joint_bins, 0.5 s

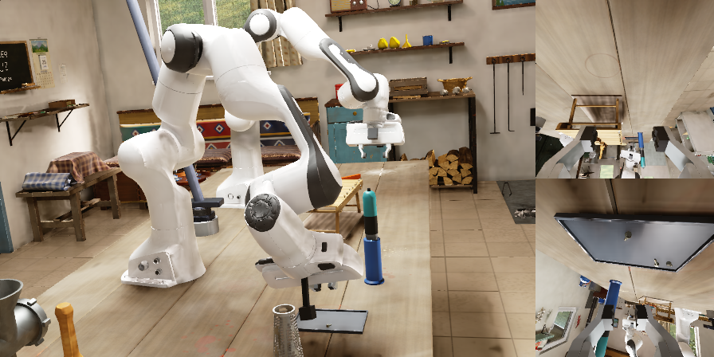R joints -23 29 -20 122 55 64 13, 498 -620 84, 23 62 -75, -97 14 -19, 22. L joints -9 6 6 138 35 45 -126, 531 337 164, -5 -42 -91, 99 -11 0, 60. Camera 720 -1784 579, -26 94 -22, 97 24 -9

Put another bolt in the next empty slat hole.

117 161 121 100 144 148 170 71 128 128 128 128 128 128 128 192
